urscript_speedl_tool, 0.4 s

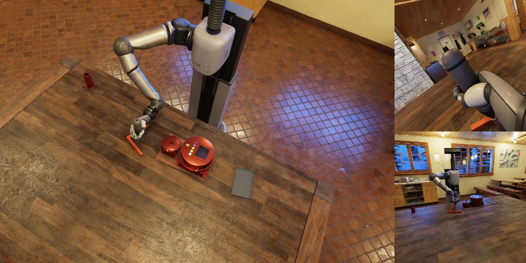R -167 1022 573, 14 19 -97, -99 0 -14, 0, tips 13 41 101, 18 46 104, 3 48 104, -11 44 101. Base. Camera 1168, 9 85 52, 100 -10 0

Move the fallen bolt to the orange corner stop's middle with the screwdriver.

speedl(in_tool([0.004, -0.021, 0.008, 0.00, 0.00, 0.00]), a=5)
rq_move(255)
set_thumb([0.000, 0.000, 0.000])
set_index([0.000, 0.000, 0.000])
set_middle([0.000, 0.000, 0.000])
set_ring([0.000, 0.000, 0.000])
set_base([0.000, 0.000, 0.000])
